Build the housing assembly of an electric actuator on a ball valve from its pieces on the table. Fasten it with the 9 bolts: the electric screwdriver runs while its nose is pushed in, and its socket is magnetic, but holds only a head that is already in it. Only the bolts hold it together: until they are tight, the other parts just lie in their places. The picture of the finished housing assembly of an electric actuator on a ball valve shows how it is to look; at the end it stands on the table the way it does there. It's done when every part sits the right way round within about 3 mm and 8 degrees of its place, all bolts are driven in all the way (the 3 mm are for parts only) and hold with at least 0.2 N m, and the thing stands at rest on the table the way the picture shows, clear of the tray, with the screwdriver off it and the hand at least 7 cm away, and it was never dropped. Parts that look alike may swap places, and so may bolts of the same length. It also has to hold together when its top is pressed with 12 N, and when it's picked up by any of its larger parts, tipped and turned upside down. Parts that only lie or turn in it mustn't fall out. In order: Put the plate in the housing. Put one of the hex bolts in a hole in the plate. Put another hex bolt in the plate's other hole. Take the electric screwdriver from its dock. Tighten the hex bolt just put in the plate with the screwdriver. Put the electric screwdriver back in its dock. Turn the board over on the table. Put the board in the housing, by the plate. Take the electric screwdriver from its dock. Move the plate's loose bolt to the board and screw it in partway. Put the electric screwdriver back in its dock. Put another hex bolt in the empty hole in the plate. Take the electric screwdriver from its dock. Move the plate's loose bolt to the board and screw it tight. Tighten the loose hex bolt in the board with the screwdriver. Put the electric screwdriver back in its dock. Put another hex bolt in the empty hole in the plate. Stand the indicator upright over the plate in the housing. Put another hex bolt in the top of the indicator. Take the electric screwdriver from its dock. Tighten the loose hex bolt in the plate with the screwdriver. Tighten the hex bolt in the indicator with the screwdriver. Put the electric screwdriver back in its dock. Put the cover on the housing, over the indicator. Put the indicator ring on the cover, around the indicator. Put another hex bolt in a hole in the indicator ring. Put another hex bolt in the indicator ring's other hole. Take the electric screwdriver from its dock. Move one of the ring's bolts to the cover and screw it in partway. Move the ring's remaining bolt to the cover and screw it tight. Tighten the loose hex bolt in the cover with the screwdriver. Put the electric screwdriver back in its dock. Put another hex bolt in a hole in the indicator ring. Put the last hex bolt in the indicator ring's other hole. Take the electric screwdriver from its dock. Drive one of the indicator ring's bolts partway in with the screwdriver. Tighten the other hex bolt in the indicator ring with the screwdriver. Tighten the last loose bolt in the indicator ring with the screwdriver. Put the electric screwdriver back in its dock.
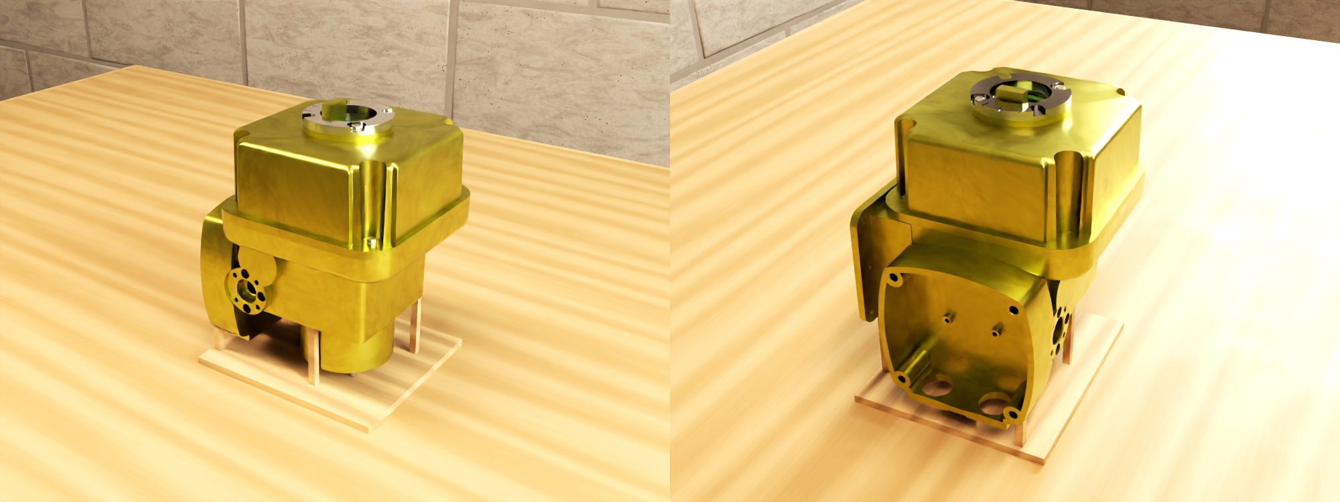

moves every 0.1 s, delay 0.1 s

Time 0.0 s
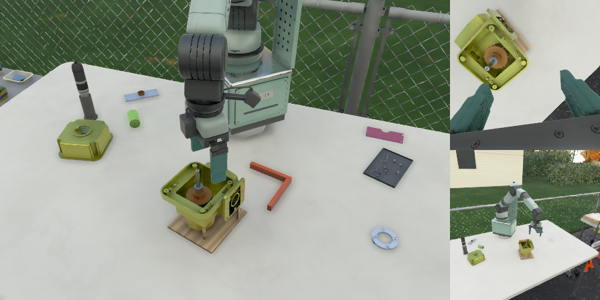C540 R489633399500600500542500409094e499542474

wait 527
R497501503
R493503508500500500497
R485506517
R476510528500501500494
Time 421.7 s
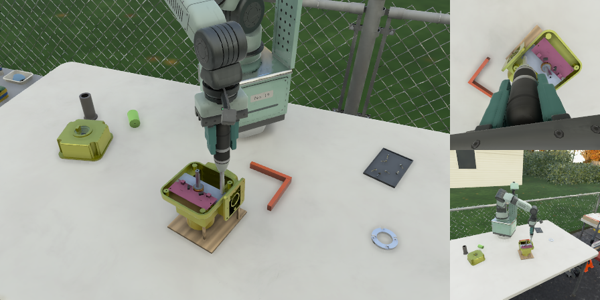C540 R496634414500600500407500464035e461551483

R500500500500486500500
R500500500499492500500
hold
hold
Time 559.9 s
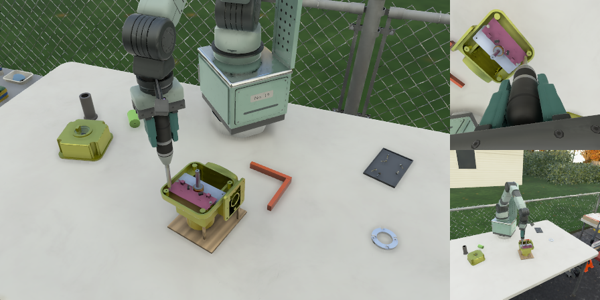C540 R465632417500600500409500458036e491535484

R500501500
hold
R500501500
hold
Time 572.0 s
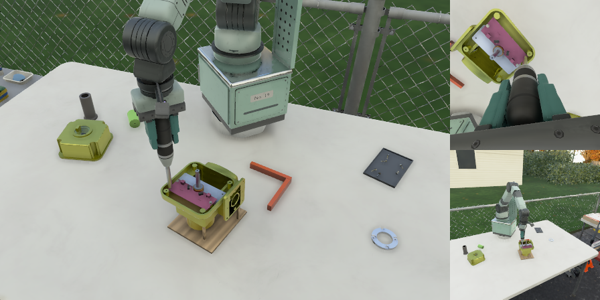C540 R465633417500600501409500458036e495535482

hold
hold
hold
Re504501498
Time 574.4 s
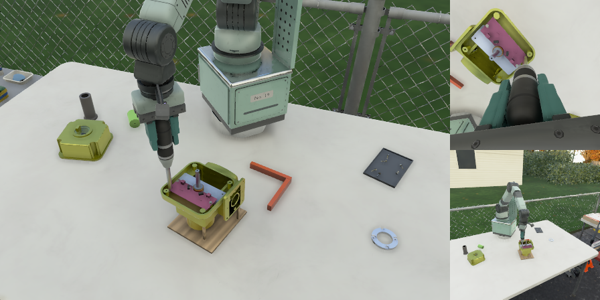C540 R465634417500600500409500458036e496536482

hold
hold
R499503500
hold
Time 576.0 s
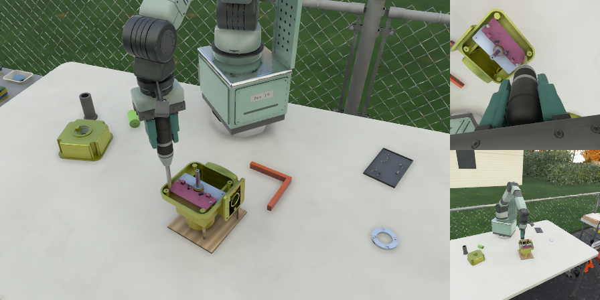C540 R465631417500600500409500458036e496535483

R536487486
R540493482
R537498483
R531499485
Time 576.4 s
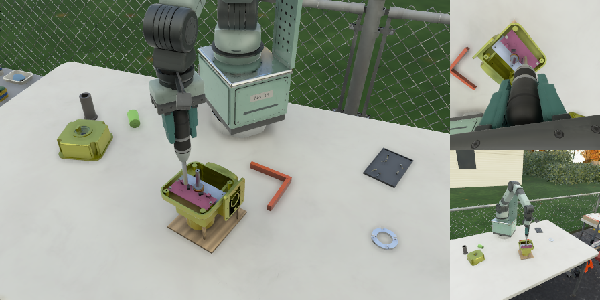C540 R478626412500600500409500458036e502534483

R523499489
R515499493
R509499496
R504498498
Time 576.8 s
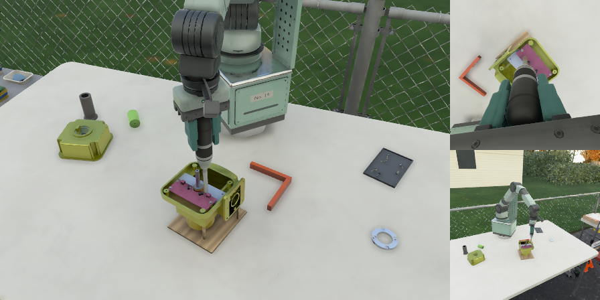C540 R488626407500600500409500458036e506536480

hold
hold
hold
hold
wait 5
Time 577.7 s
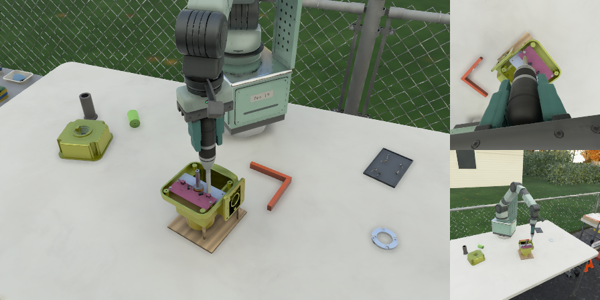C540 R489626407500600500409500458036e506536480

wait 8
R500502499
R501505499
R502510498
R502513497
R502513497
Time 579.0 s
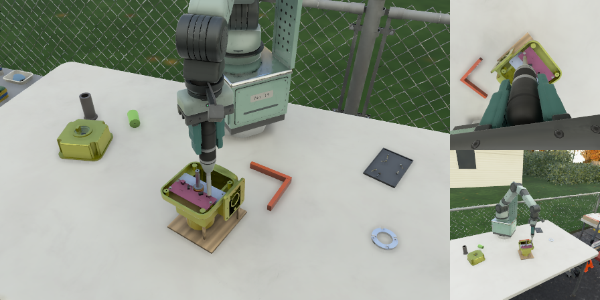C540 R489628406500600500409500458036e506537479

R501510498
R500506499
R500503500
R500502500
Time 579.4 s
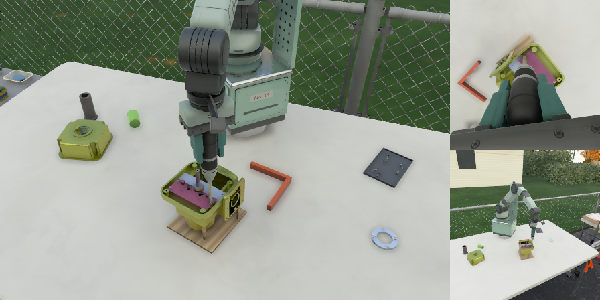C540 R490633405500600500409500458036e506539477

hold
hold
hold
hold
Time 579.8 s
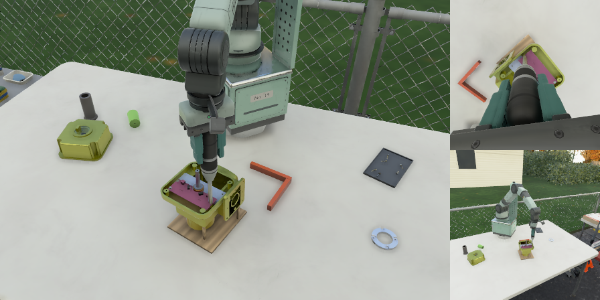C540 R490633405500600500409500458036e506539477

hold
hold
hold
R500503500
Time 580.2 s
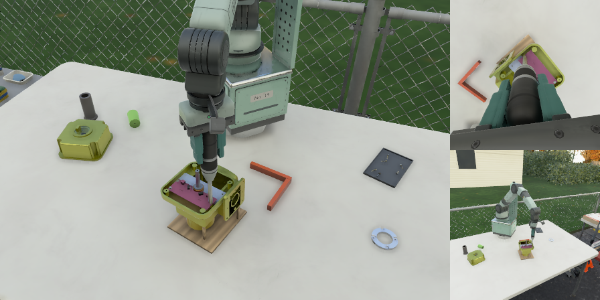C540 R490633405500600500409500458036e506539477

hold
R500503500
R500503500
R500504500
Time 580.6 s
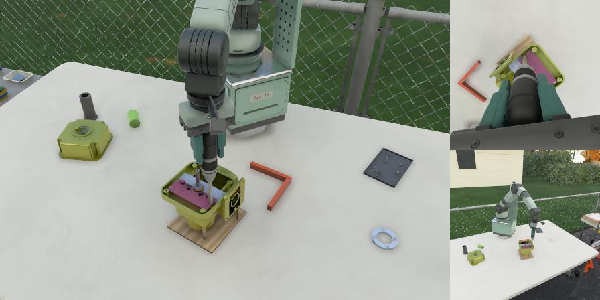C540 R490633405500600500409500458036e506539477

hold
hold
hold
R500503500
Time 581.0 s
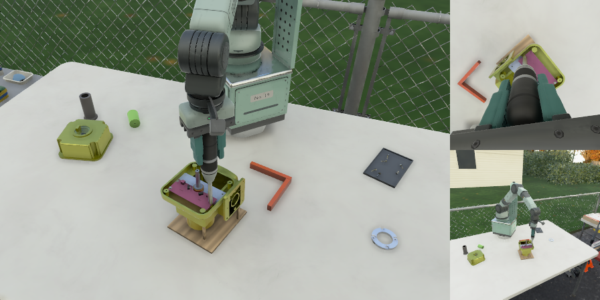C540 R490634405500600500409500458036e506539477

hold
R500504500
hold
hold
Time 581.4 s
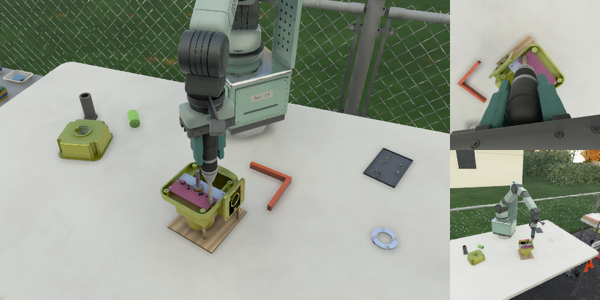C540 R490634405500600501409500458036e506539476

hold
hold
R500504500
hold
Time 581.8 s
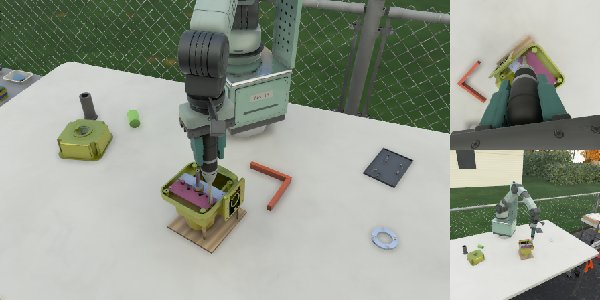C540 R490634405500600501409500458036e506539476

hold
hold
hold
R500504500
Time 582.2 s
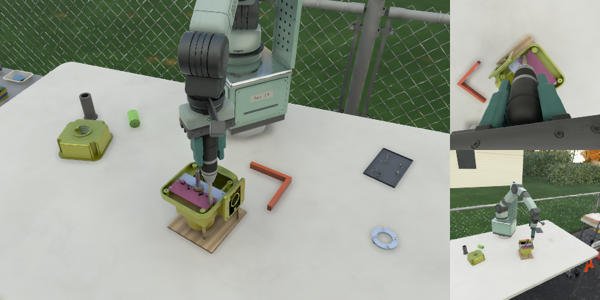C540 R490634405500600501409500458036e506539476

hold
hold
hold
hold
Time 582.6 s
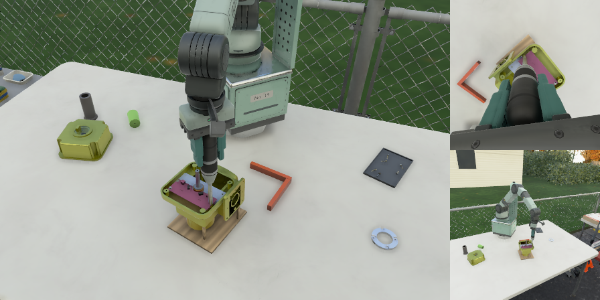C540 R490634405500600501409500458036e506540476

hold
R500504500
hold
hold
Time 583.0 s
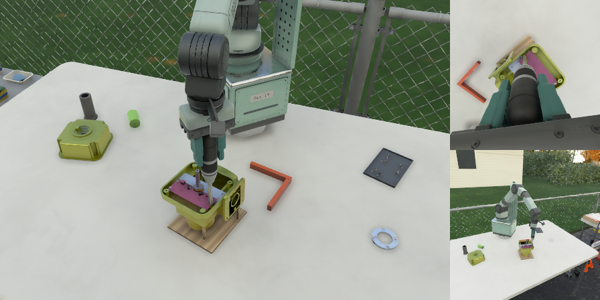C540 R490634405500600501409500458036e506540476

hold
hold
hold
Re507501499
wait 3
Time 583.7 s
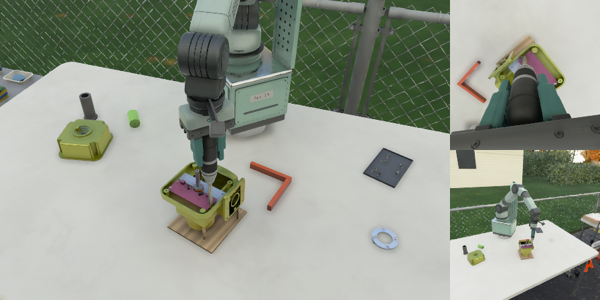C540 R490635405500600501409500458036e508540476

hold
hold
hold
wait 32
R499501500
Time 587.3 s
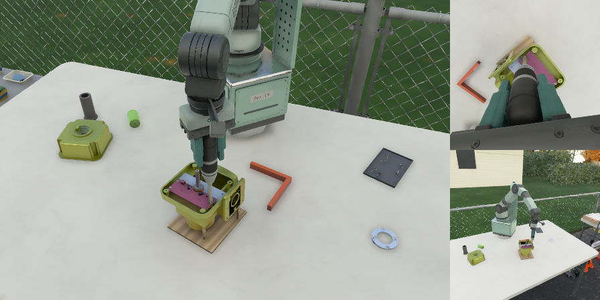C540 R490635405500600501409500458036e508540476

R499497500
R499489500
R498479501499499501500
R494465505500496501500
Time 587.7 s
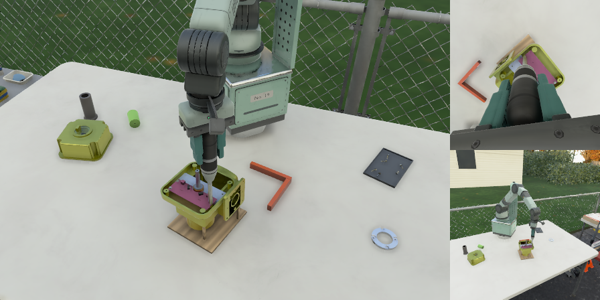C540 R489632405500600500409500458036e508539476

R490456512500492500500
R484459520500489500500
R478470528500488500500
R472483534500487500500
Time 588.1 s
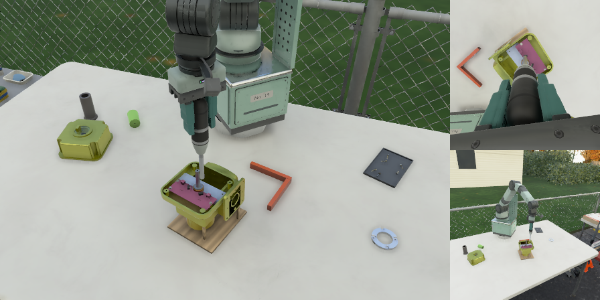C540 R485616411499600500415499447036e506533485

R467493539500487500500
R466498541501488500500
R464500543501488500500
R465500543500488500500
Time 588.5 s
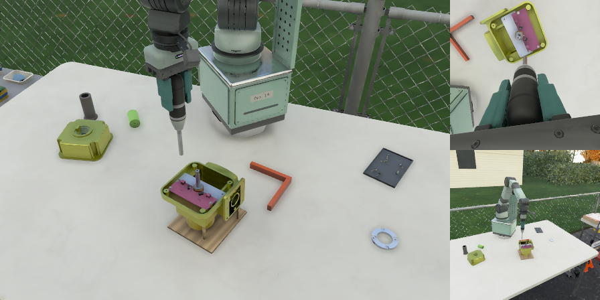C540 R471614428500600500426500433036e501526496

R466499543500488500500
R466498543500488500500
R466498542501488500500
R464499542501487500500
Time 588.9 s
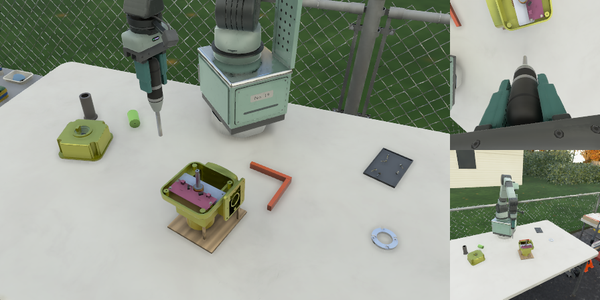C540 R457614446500600499439499421036e497521507

R463499542500487500500
R463499543500488500500
R462498543500488500500
R461498543500487500500
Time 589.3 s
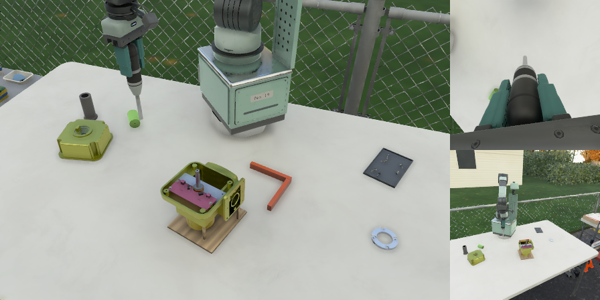C540 R442614464500600500454500411036e494519515

R464499542500487500500
R465499542501488501500
R465498542501488501500
R465498541500487500500
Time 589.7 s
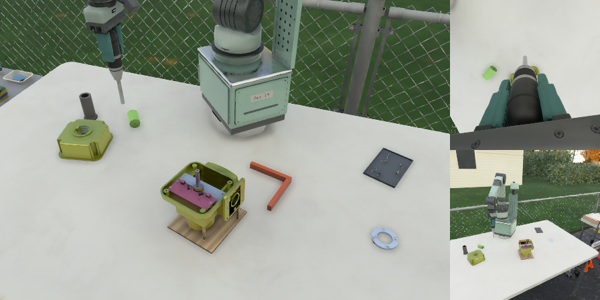C540 R427614481500600500471500404036e490519519

R465499541500487500500
R464499542500488500500
R464499541500488500500
R463499542500487500500
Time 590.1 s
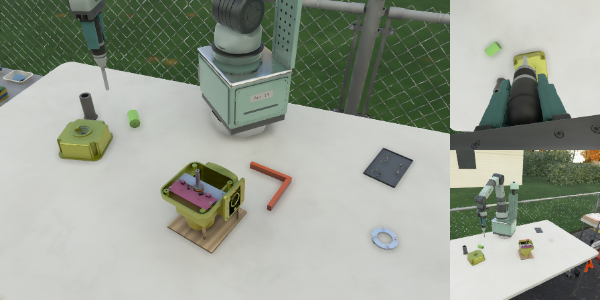C540 R412613499500600499489500401036e484520521

R465499541500487501500
R464500542501488501500
R464501541501488500500
R466504539500488500500
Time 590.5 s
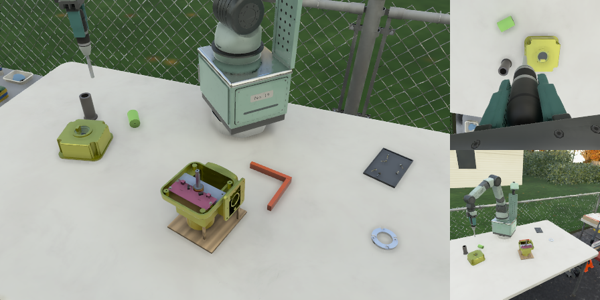C540 R397614516500600500507500400036e474523523

R468510537500487501500e471514504
R472519532500487501500
R479528524500488500500
R483538520500488500500
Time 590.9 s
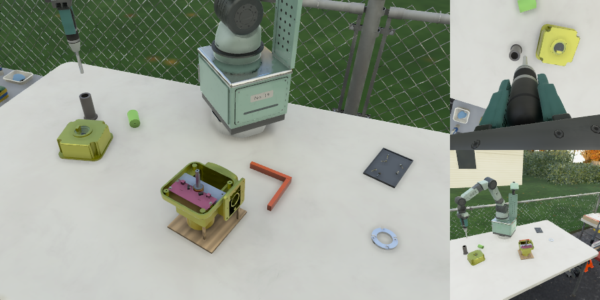C540 R385620531500600500525500403036e461529525

R487546515500488500500
R491548512500490500500
R495546507501493500500
R497542503
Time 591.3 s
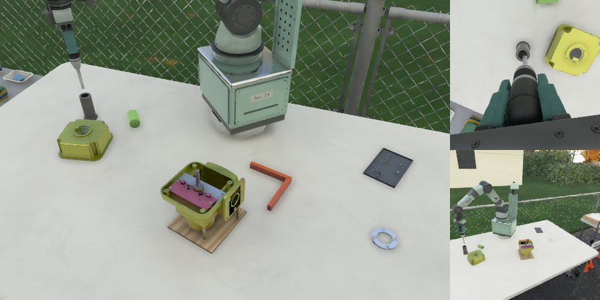C540 R380639537500600500540499408036e449537527

R499540501500499500500
R499537502
R500531501
R500524501
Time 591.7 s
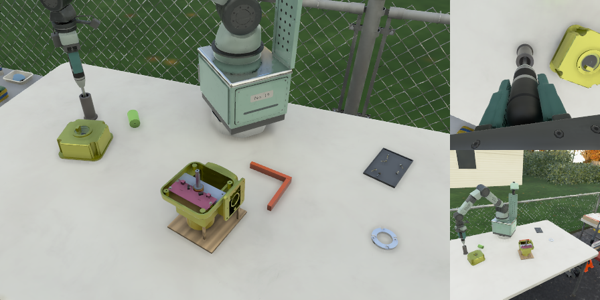C540 R379656538500600500541500409036e441544527

R500516500
R500508500
hold
R500499500
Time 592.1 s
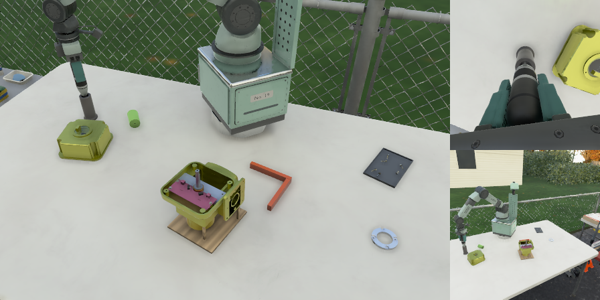C540 R379662538500600500541500409036e438548528

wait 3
R500499500
R500500500
R500501499
R501502500
R501503500
R500504501
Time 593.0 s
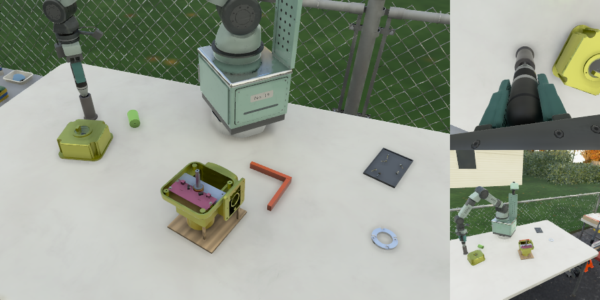C540 R379663538500600500541500409036e438549528

R500504500
R500503500
R501503500
R500503501
